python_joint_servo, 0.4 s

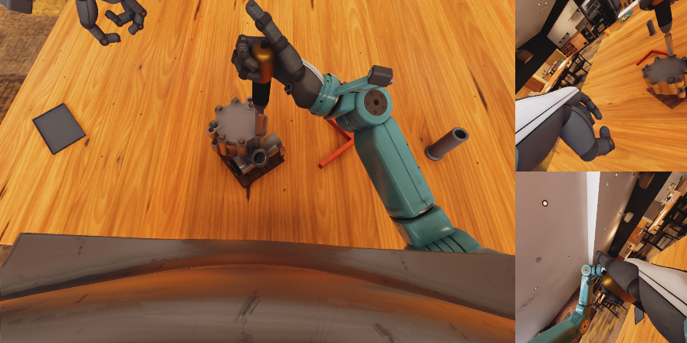R joints 20 13 -28 108 111 -47 22, 376 49 347, -51 81 29, 86 50 11, 0, tips 67 95 79, 21 45 87, 5 39 80. L joints 56 46 -28 93 76 -83 -22, 541 278 259, 1 0 -100, -66 75 0, 8, tips 18 -30 107, 18 -64 108, 7 -43 74. Torso joints 323. Base. Head 3 66. Camera 122 3 594, 40 2 -92, 4 -100 0
right.servo_j([0.355, 0.226, -0.487, 1.889, 1.941, -0.819, 0.378])
right.gripper.move(0.000)
right.move_thumb(0.067, 0.095, 0.079)
right.move_index(0.021, 0.045, 0.087)
right.move_middle(0.005, 0.039, 0.080)
left.servo_j([0.969, 0.805, -0.494, 1.621, 1.318, -1.454, -0.382])
left.gripper.move(0.008)
left.move_thumb(0.018, -0.030, 0.107)
left.move_index(0.018, -0.064, 0.108)
left.move_middle(0.007, -0.043, 0.074)
torso.move(0.323)
base.move(0.000, 0.000, 0.000)
head.move(0.044, 1.159)

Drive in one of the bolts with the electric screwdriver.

right.servo_j([0.343, 0.229, -0.492, 1.868, 1.970, -0.823, 0.328])
right.move_thumb(0.064, 0.096, 0.080)
right.move_index(0.021, 0.044, 0.081)
right.move_middle(0.006, 0.040, 0.074)
left.servo_j([0.971, 0.804, -0.494, 1.619, 1.317, -1.454, -0.383])
left.move_thumb(0.018, -0.030, 0.106)
